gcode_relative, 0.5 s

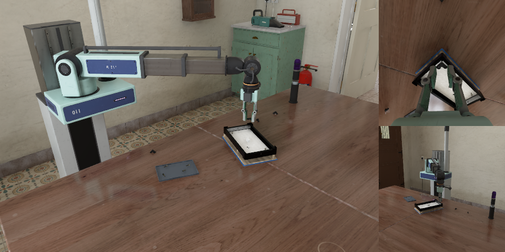R 587 522 88, 0 0 -100, 91 42 0, 25. Base. Camera 1393 -404 658, -72 53 -44, 62 79 -5

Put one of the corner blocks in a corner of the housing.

G91 G1 X1.3 Y-1.1 Z-11.5 A0.0 B0.0 C-1.6 S0.0
